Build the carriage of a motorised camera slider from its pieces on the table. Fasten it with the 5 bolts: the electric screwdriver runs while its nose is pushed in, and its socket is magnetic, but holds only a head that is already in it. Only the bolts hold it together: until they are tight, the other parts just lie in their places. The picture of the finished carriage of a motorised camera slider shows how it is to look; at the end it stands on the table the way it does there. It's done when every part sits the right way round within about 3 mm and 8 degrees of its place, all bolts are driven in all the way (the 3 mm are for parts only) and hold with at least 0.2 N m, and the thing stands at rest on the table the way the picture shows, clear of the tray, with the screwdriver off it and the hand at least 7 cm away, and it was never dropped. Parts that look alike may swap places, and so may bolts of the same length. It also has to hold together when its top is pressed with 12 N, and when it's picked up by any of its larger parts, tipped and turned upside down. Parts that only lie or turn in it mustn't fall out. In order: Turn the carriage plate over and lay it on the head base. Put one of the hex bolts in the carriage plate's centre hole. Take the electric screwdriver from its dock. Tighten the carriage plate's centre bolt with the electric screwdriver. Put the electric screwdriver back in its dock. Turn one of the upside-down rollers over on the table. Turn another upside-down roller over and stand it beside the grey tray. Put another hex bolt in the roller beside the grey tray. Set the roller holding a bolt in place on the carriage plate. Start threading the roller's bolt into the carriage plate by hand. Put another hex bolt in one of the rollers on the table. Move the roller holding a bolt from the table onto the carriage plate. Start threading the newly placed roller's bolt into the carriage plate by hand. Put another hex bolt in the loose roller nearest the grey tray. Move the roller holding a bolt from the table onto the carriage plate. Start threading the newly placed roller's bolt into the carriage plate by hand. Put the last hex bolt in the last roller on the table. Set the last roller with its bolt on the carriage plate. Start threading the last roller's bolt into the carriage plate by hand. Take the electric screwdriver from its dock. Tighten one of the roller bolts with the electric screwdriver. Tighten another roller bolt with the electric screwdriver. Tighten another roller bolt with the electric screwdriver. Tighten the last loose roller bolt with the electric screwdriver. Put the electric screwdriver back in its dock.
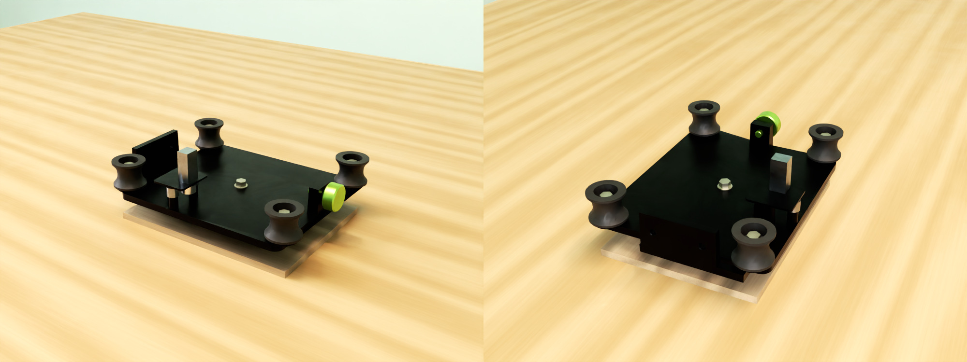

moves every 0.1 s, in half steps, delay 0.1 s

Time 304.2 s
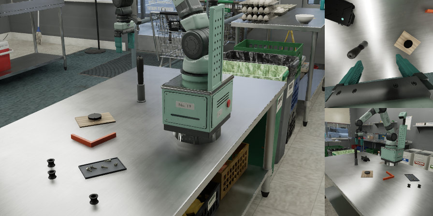C520 R452606734500600500454500411094e502502687

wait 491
R510498503500504500500
R523498507500510500500
R544496513502520499500
R563494519502528499500
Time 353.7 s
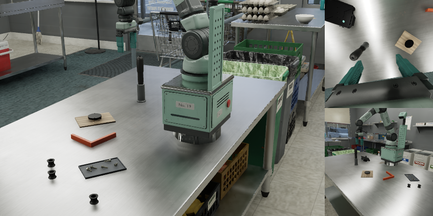C520 R457605735501600501448501414094e504501686

R576494525502534499500
R582494527502538499500
R584496525501540498500
R582496525501538498500
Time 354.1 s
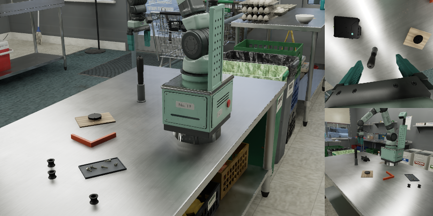C520 R473604740502600502428502431094e510498684

R580498526503538497500
R574500524504538495500
R572506526504540493500
R565512526503540490500
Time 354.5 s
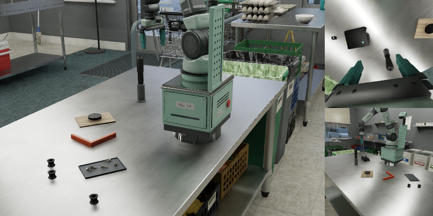C520 R489604745505600503412506453094e514497684

R557516526503538490500
R551518526503538489474
R545520524503538489500
R539522522504536487500
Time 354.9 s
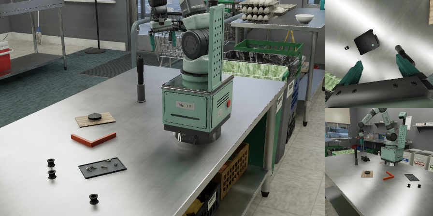C520 R500608750513599502403514479094e512499688

R537524522502536486500
R532526520500536485500
R529530521501536484500
R525530520501534484500
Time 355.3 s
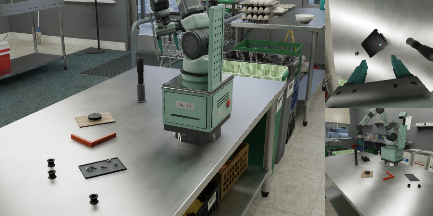C520 R506613755524597499403524504068e506504694

R525530520499536483500
R523530520496536484500
R522530517496536484500
R522532517496536484500
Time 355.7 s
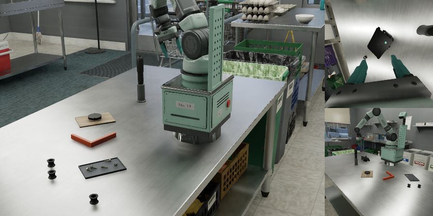C520 R511619758533594489411535528068e498512703

R520532516494534484500
R520532518492534485500
R520532518491536487500
R521534519491536487500
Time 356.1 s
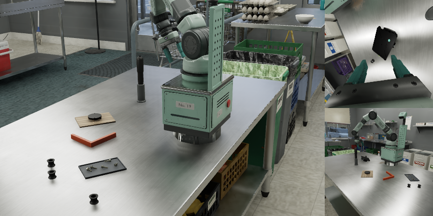C520 R516626762539589475425546547068e493523713

R520532516491534487500
R521532515489536486500
R519534514488534486500
R517538513486532485500
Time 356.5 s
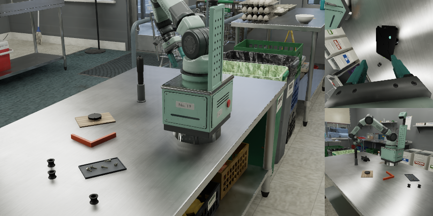C520 R520632765539583459443556560068e493536723

R516546511482530484500
R512554508478524483500
R507560504472516481500
R503562503470508481500
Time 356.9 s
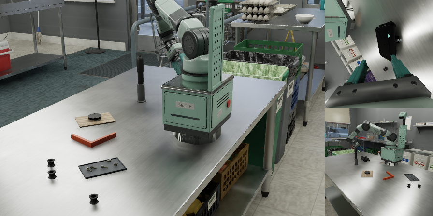C520 R522643767540570441461571558068e495556734

R501562502470502481500
R502560501470500481500
R502550501475500484500
R500534500483500488500
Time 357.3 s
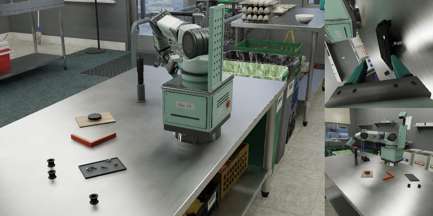C520 R522655767547551428472586542068e498582740

R498518499492500493500
hold
hold
hold
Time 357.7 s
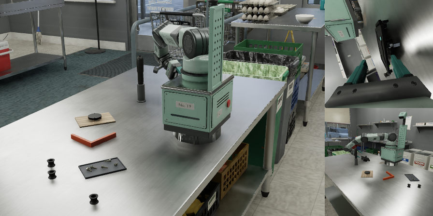C520 R522657767548547426475589539068e500588741

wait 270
R502500499
R507508492
R513516485
R517520478
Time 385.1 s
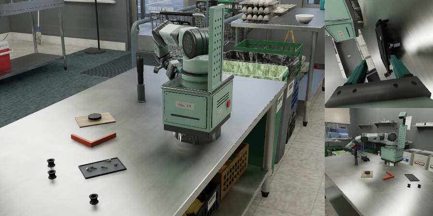C520 R523658766548547426475588539068e499587741

R518520474
R518518474
R518518476
R514514481
